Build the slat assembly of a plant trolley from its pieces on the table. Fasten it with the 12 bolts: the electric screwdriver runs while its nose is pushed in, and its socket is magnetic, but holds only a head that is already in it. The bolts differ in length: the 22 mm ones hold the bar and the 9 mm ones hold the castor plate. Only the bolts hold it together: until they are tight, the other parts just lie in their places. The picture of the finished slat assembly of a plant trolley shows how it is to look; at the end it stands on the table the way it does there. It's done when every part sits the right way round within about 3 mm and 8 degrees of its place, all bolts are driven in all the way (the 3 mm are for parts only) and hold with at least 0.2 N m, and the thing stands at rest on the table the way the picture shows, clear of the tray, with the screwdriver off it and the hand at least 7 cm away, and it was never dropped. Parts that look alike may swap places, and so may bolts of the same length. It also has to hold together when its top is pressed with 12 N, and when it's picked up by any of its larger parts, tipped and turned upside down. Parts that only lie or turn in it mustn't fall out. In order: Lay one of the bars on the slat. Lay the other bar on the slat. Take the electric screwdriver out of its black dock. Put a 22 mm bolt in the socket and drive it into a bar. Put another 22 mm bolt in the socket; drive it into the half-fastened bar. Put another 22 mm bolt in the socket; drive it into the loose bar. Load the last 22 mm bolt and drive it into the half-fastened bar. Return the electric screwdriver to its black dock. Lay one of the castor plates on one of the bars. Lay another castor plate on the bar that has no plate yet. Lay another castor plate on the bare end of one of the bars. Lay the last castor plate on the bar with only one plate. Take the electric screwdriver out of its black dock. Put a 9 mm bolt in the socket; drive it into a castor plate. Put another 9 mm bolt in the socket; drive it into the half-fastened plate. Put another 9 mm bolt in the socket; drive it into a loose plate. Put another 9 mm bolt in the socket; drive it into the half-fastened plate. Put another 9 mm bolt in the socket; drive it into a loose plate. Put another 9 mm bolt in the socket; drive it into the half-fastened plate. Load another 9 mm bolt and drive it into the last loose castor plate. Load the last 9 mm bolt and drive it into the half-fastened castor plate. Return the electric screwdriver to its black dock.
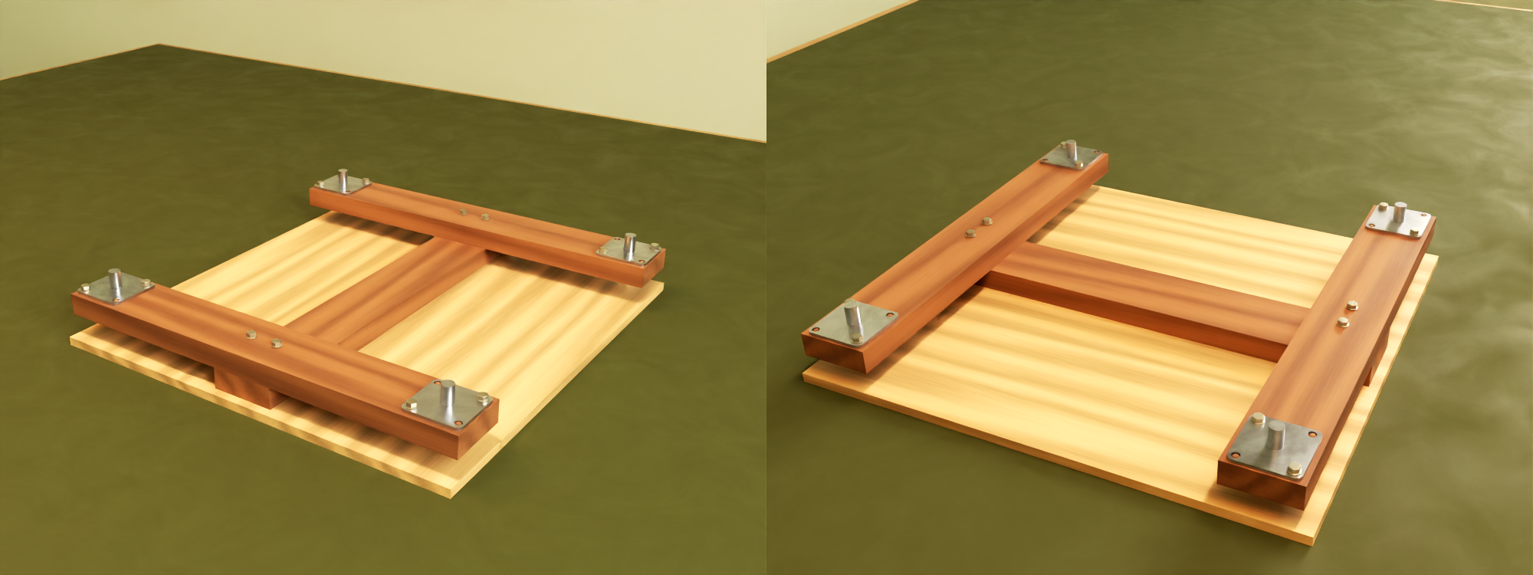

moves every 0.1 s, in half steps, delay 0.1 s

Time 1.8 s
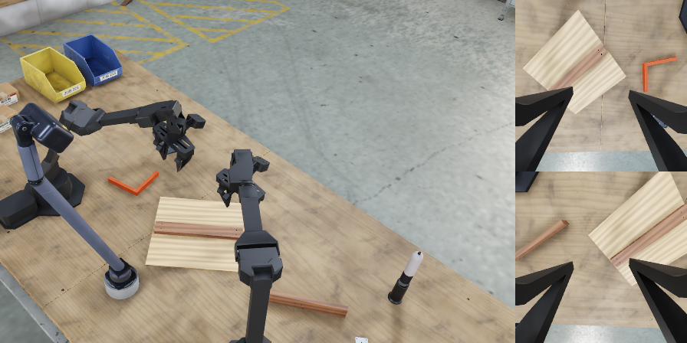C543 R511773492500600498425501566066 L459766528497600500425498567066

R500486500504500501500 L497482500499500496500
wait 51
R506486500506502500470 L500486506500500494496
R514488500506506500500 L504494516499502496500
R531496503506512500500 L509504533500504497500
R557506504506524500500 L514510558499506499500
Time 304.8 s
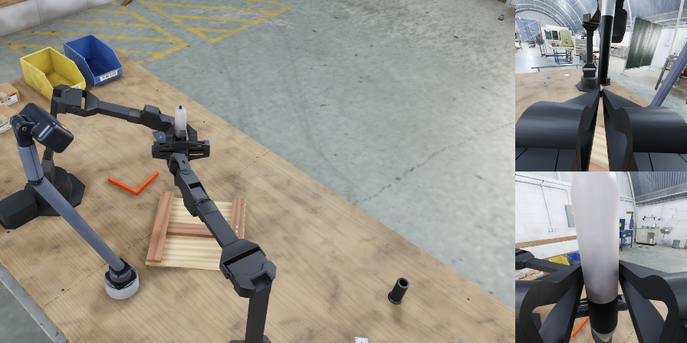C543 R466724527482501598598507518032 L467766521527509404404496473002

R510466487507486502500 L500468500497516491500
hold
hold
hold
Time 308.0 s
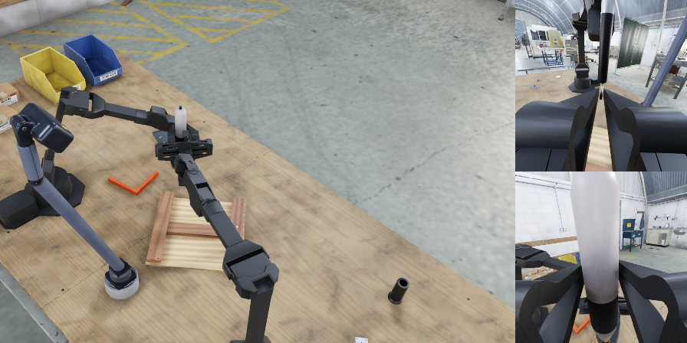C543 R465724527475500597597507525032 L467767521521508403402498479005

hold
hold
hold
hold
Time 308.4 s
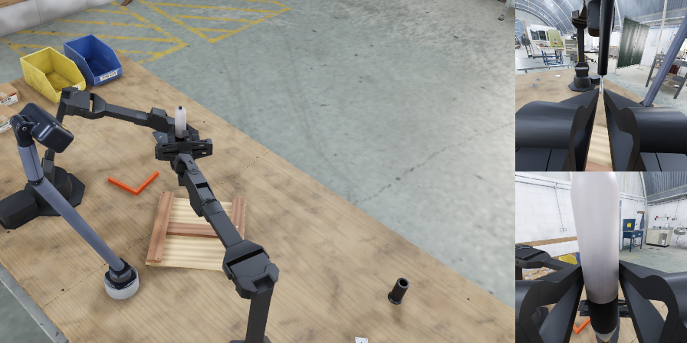C543 R465724527475500597597507525032 L467769521521508403402497479005

hold
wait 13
L500492503
L500494503
L499500501
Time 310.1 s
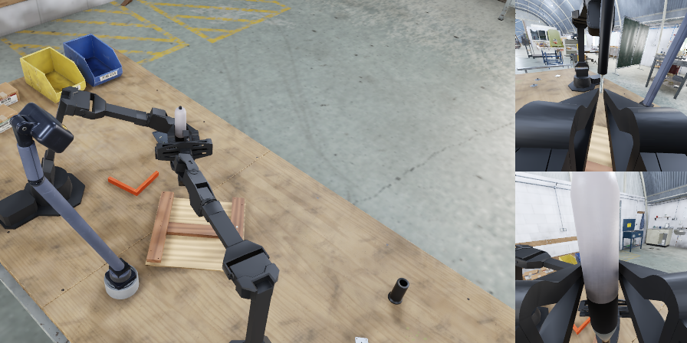C543 R465724527475500597597507525032 L467769521521509403402497479005

L499504501500500497500
L500508500
L500508500501500499494
L501506499
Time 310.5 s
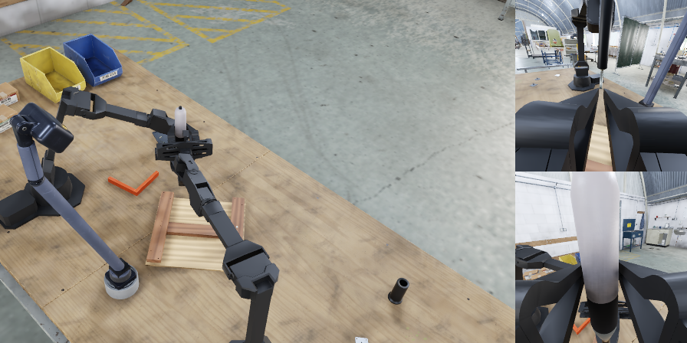C543 R465724527475500597597507525032 L467771521520509402402498479005

L500504497
L500500497
hold
hold
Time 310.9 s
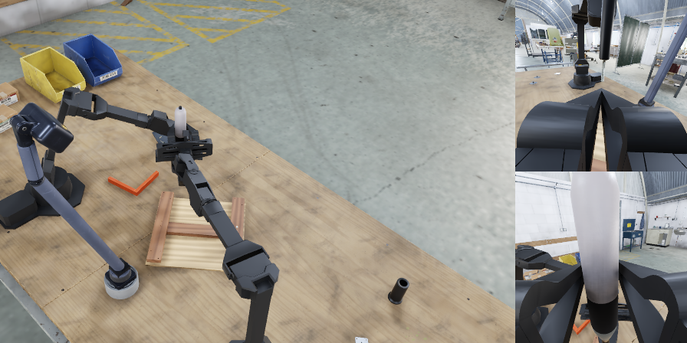C543 R465724527475500597597507525032 L467773521521509403402497479000

L499490499
L499484499499500496500
L499478499
hold
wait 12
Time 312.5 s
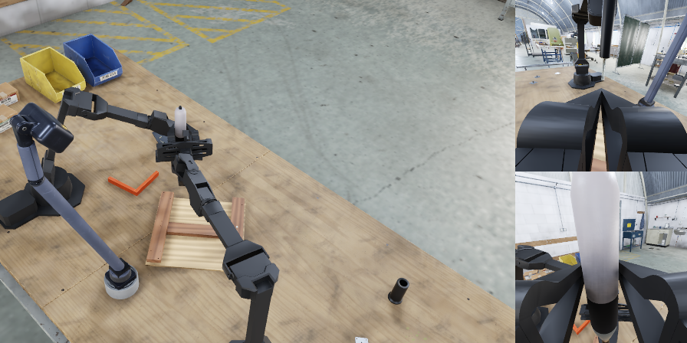C543 R465724527475500597597507525032 L467773521521509403402497479000

hold
hold
hold
hold
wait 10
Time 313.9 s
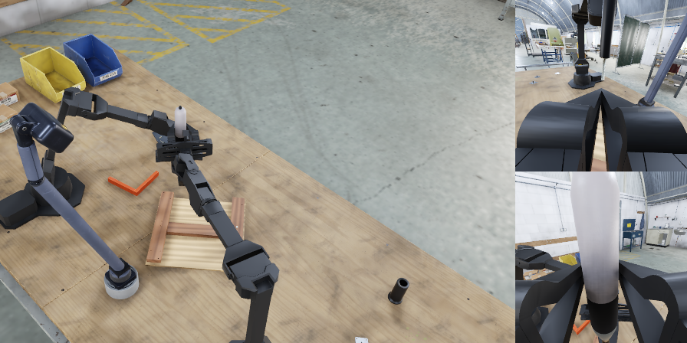C543 R465724527475500597597507525032 L467773521521509403402497479000

hold
hold
hold
hold
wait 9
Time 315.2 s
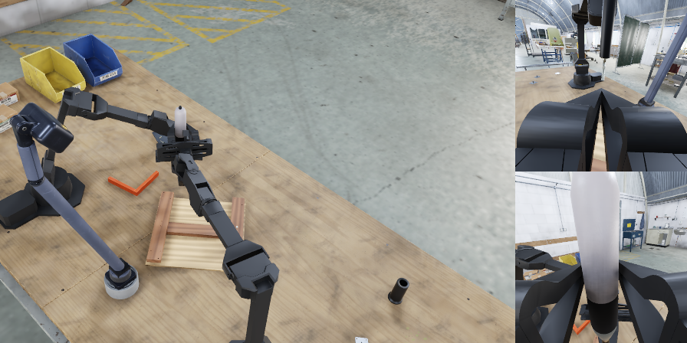C543 R465724527475500597597507525032 L467773521521509403402497479000

hold
hold
hold
hold
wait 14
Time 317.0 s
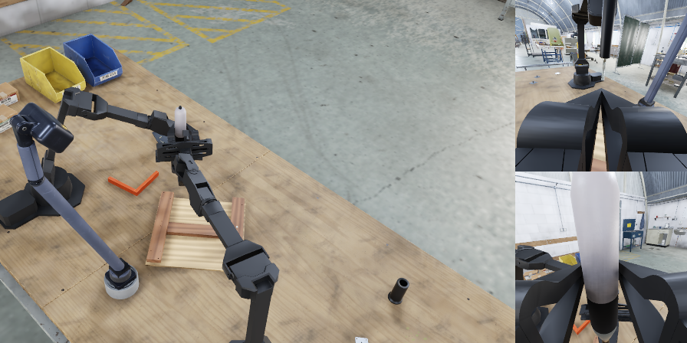C543 R465724527475500597597507525032 L467773521521509403402497479000

hold
hold
hold
hold
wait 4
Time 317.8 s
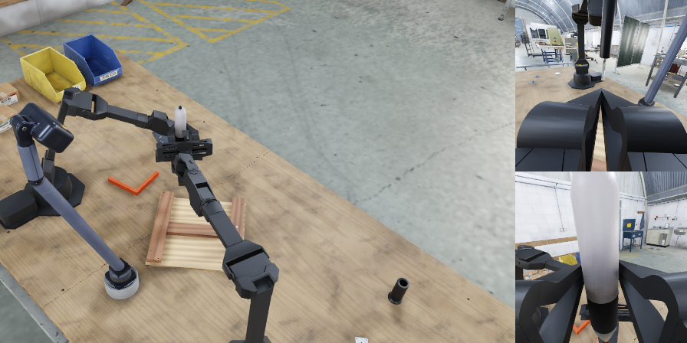C543 R465724527475500597597507525032 L467773521521509403402497479000

hold
hold
hold
hold
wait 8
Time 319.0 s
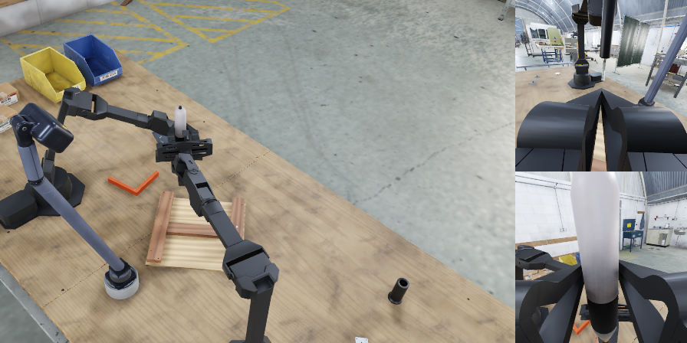C543 R465724527475500597597507525032 L467773521521509403402497479000

hold
hold
hold
hold
hold
L499478499
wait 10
L500478503500500494514
R506458489510500502500 L501480507
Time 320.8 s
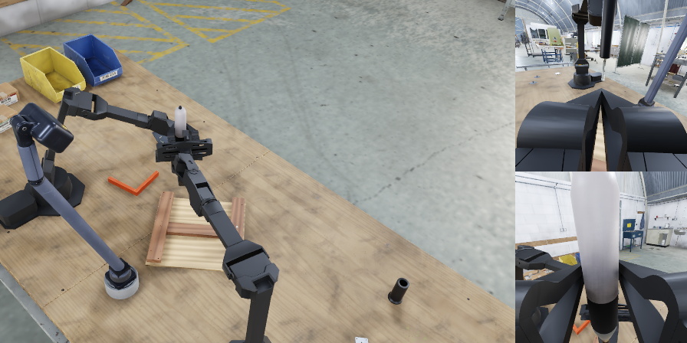C543 R465724527475500597597507525032 L467773521521509403402497479001

R504458490 L500482517
R504462490 L499484528
L496484545
L493484562502498493500
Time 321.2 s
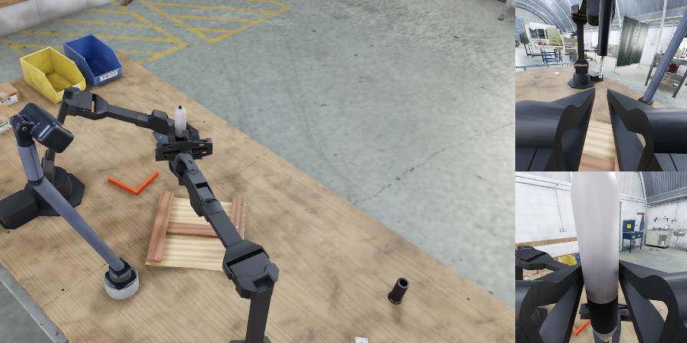C543 R465724527475499597597506525032 L466773524520509402402497480014

L490488576504496496506
L490500588510496502500
L490518596520494509500
L494542600531490518500
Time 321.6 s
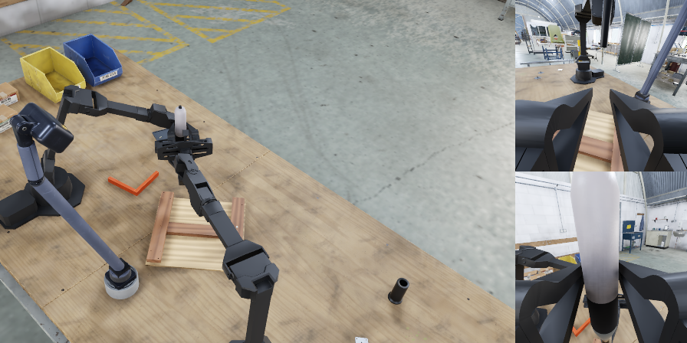C543 R465724527475499597597506525032 L465774534521513403403496478020

R502476493504498504500 L495562605539488523500
R499490496501498501500 L494578609548484526500
R496506499499500501500 L491586612553482529500
R496520501497502500500 L491586614555480531500
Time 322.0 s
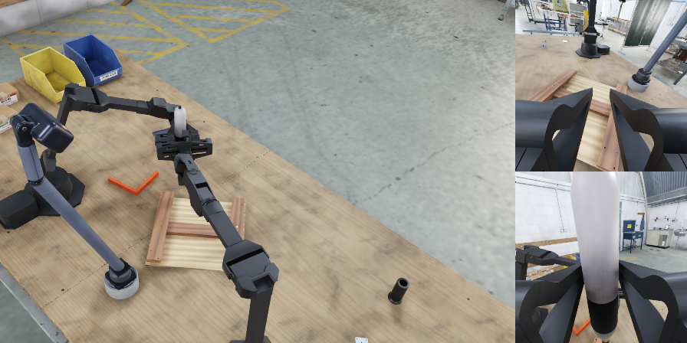C543 R465725528475500597597506525032 L463788552524540411406485468020

R494536503497506500500 L486582619553478529500
R490554501496508499500 L484574624555478528500
R483572500497510497500 L478564633553478526500
R476582498499510496500 L473556640553478524500
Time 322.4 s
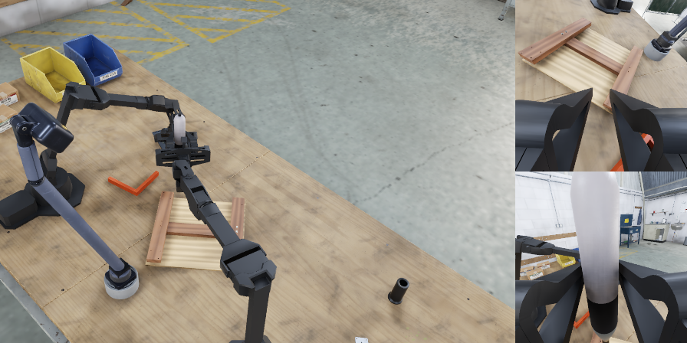C543 R464737529480506598598508520032 L459803571522567430414479453020

R470584495504510496500 L469548644552478522500
R466584494 L466544644552478522500
R459578489511502497500 L461538644551478521500
R454574484516498499500 L458532643551478521500
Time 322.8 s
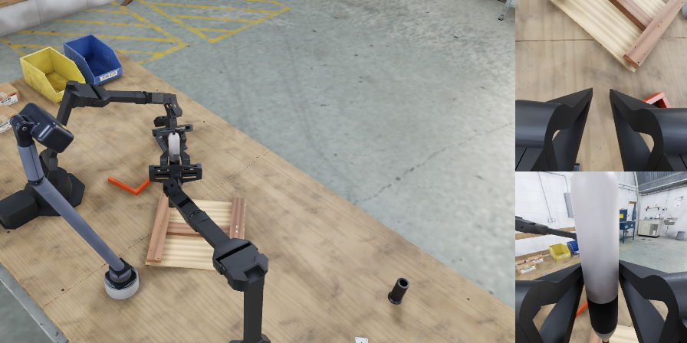C543 R460753529484507598599508515032 L454812589518585450422481440020

R451566481517494500500 L455526646552478519500
R451558478517492500500 L452518649552478519500
R459546478514492500500 L451512645549480516500
R471536478 L454506636548482515500
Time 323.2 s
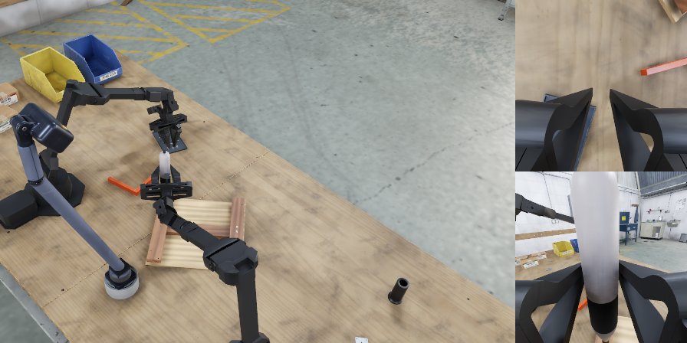C543 R452770527481503598598507518032 L444819613509597479433490426020

R479522481511496500500 L457510617542486512500
R486512486 L464518593532488511500
R490500490 L476526565523492506500
R495494491 L484532541
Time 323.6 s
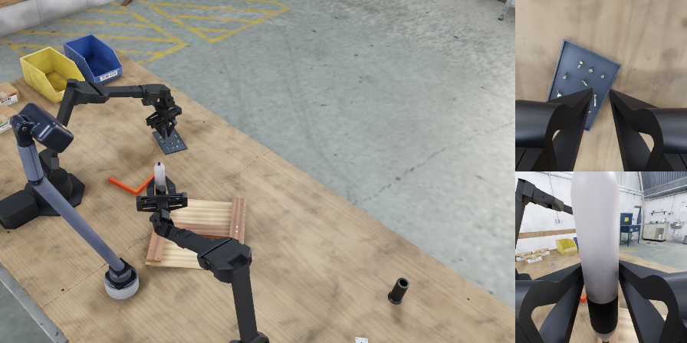C543 R450777525480502598598506520032 L438823628503600496438499421020

R494486494 L491528522
R494482494 L494520511
R493478496
L498500507
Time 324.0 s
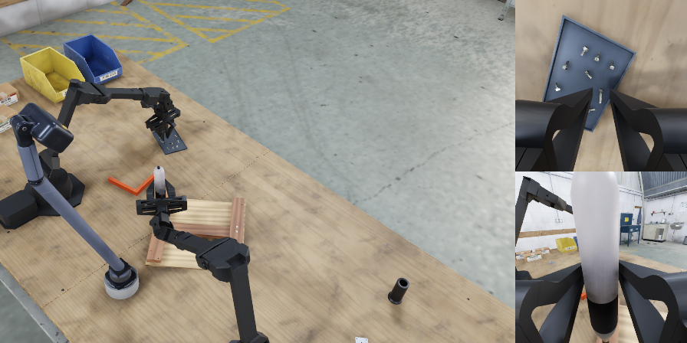C543 R449780524480501598598506520032 L437828631502600499439501421020

hold
hold
hold
hold
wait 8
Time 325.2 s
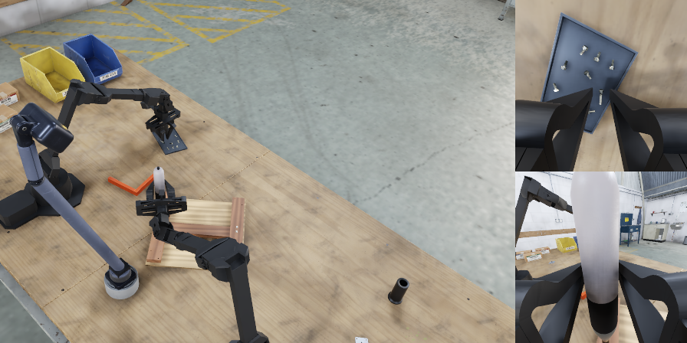C543 R449780524480501598598506520032 L437829631502600499439501420020

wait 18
L500490506
hold
hold
hold
hold
L500492506503500500491
